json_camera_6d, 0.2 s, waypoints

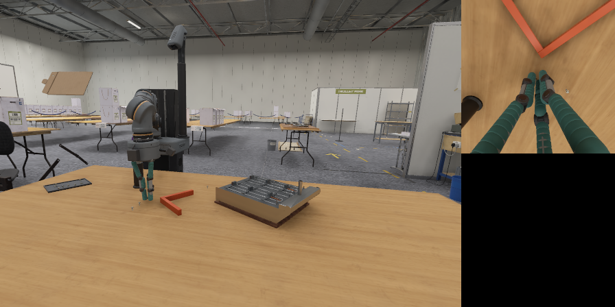R -291 151 776, 1 98 21, 76 13 -64, 10. Base. Camera 1086, 2 -98 -19
{"arm": {"position": [-0.291, 0.151, 0.776], "rotation": [0.652, -0.161, 0.741, 0.758, 0.129, -0.639], "gripper": 0.010}, "base": [0.000, 0.000, 0.000]}

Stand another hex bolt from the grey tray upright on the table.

{"arm": {"position": [-0.292, 0.148, 0.776], "rotation": [0.630, -0.194, 0.752, 0.773, 0.065, -0.631], "gripper": 0.009}, "base": [0.000, -0.001, 0.000]}
